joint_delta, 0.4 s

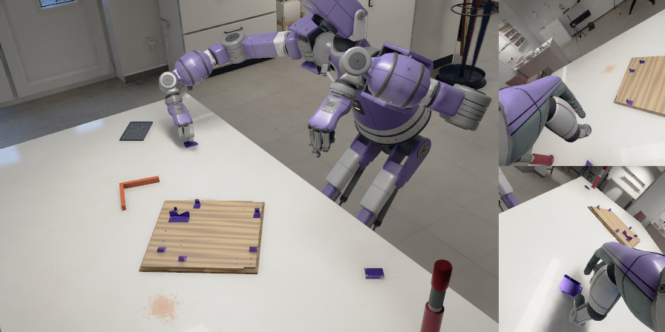R joints 103 65 -87 60 131 -75 -98, 504 -401 27, 0 3 -100, 14 99 3, 25, tips 16 19 107, 17 74 108, 6 44 74, -10 40 66. L joints 151 78 -90 120 79 -91 55, 471 331 319, 0 0 -100, -97 -25 0, 5, tips 15 -32 124, 15 -62 125, 7 -44 74, -10 -41 66. Torso joints 350. Base. Camera 1173 1160 983, -43 -72 -55, -84 54 -6

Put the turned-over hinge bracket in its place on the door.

R463479507473505519473500t500500500i500501499m500500500r500500500 L500500500500500500500499t500501500i500500500m500500500r500500500
